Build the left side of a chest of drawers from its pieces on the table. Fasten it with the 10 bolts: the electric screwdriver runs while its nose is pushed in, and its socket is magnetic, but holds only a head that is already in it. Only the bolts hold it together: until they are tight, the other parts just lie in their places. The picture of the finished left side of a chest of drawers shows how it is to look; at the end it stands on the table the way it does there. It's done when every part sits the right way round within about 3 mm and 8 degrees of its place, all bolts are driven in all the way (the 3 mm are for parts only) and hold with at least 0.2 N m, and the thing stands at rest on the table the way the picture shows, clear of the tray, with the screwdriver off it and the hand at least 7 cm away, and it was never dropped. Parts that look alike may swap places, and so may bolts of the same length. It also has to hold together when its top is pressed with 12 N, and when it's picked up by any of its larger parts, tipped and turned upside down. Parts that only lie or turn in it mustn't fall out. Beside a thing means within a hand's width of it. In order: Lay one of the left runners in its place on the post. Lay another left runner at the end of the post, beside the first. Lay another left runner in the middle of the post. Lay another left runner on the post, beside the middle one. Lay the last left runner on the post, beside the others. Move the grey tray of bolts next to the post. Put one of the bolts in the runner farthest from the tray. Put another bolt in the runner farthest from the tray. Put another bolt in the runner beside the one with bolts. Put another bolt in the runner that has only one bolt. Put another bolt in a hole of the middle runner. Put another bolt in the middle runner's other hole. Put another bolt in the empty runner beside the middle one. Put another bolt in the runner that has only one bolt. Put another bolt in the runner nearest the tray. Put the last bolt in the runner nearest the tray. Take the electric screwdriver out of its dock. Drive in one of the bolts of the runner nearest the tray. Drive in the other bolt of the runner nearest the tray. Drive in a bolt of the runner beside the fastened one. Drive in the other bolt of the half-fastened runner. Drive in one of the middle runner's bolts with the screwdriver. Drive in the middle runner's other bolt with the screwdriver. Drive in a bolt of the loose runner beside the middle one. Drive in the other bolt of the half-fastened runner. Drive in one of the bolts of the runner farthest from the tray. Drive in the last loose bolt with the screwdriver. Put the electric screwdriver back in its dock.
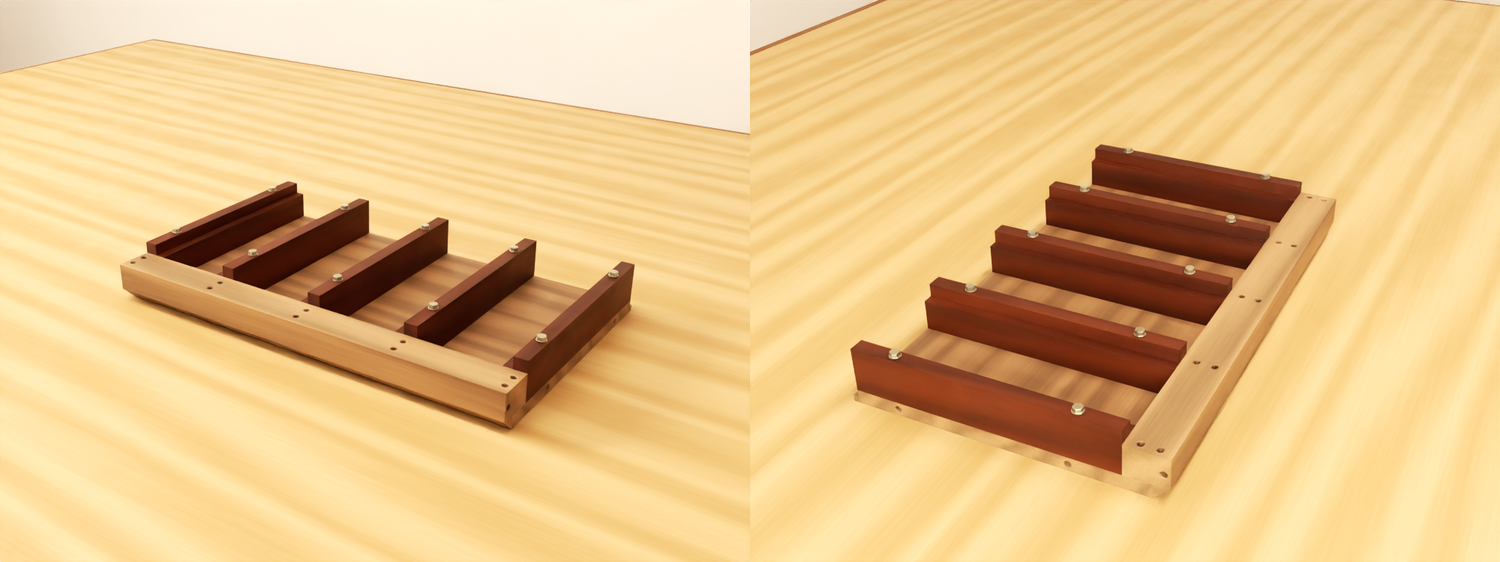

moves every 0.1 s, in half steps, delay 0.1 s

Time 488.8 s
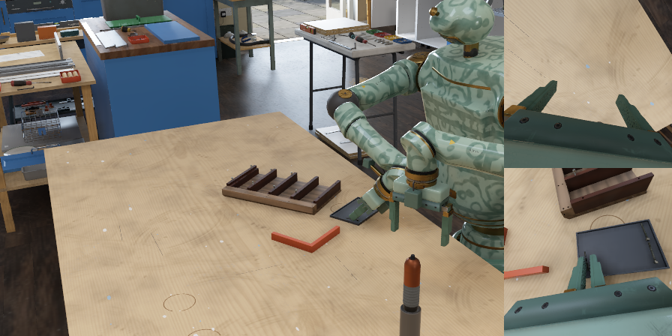C523 R559712659447574542560499580010e555642695 L582683573502600499577498436110e649634545

R501504501
hold
R501502501500500500491
hold
hold
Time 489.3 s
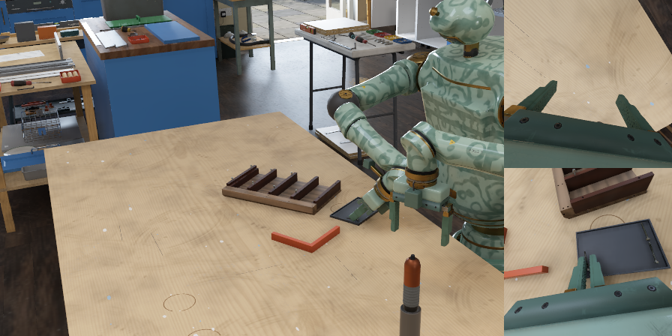C523 R559712659446573542560499580002e555642694 L582683573502600499577498436110e649634545

hold
hold
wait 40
R500494500
R500480500
R496458507496500496500
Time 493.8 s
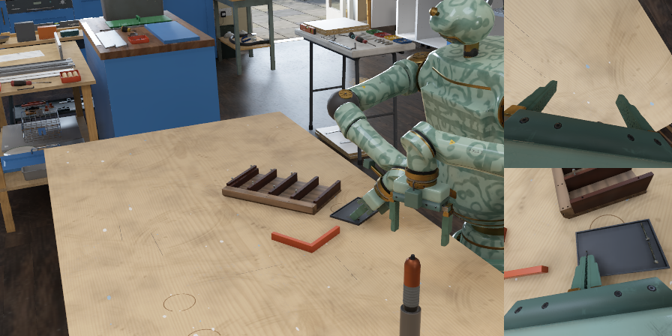C523 R559711659447574542560499580002e555641694 L582683573502600499577498436110e649634545

R492438520490500490500e469456545
R485434535480502480500
R479448550470502468500
R476464558463504461500
R473476564460504458500e477560677
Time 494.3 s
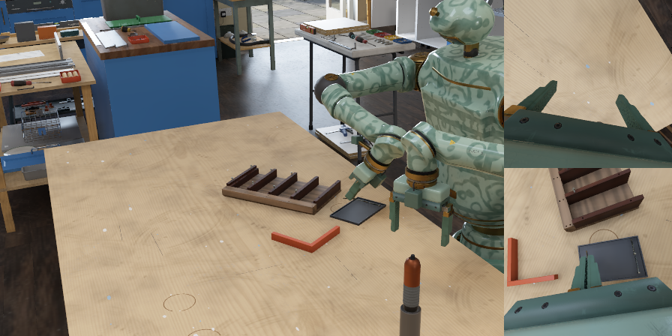C523 R555697667462589527561502579002e543637722 L582683573502600500577498436110e649634545

R472484565460504458500
R471490567462506456500
R472492565462506456500
R472492565460504455500
R472492568460504455500
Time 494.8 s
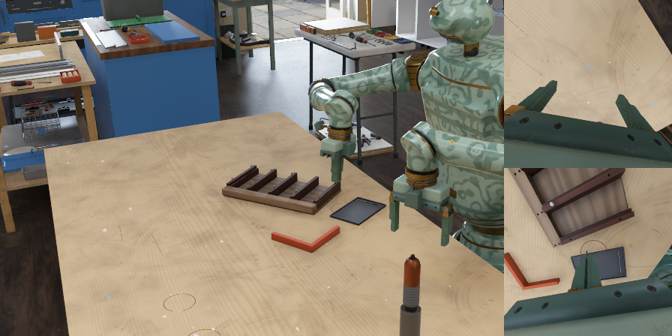C523 R547692686505599488566505575002e550652763 L582683573502600500577498436110e649634545

R473492567462504453500
R473494567464504453500
R473494567466504452500
R471496569469502458500
R466502574476502468500
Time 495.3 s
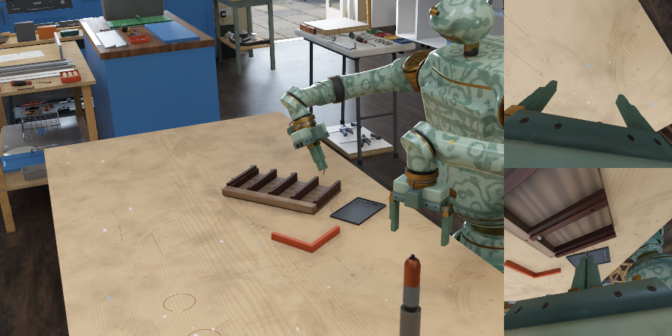C523 R539690704543579457570500571002e562654783 L582683573502600500577498436110e649634545

R471514564486500480500
R479526541494500492500
R492534520
R499532507
R501522501
